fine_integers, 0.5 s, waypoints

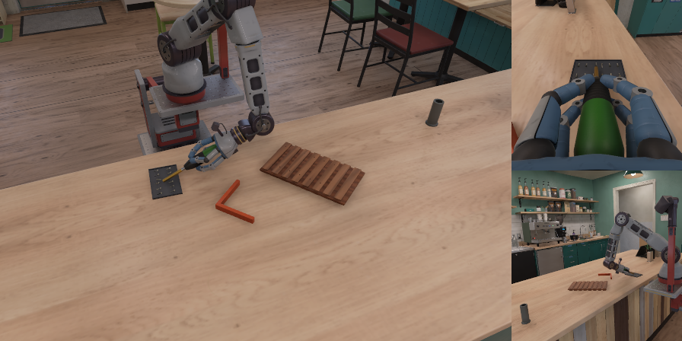R 724 -78 65, -8 -89 -46, -100 9 2, 7, tips 20 -10 145, 18 13 146, -18 12 145, -18 -11 146. Base. Camera 1757 -284 928, -70 28 -66, 38 93 0
72404,-7789,6517,14760,-15903,8814,677,2023,-999,14496,1842,1278,14571,-1842,1227,14479,-1842,-1148,14552,0,0,0

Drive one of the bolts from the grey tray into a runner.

72406,-8056,6082,14764,-15915,8807,0,1854,269,13881,1842,-996,13529,-1842,-629,13551,-1842,953,13506,-1,0,0
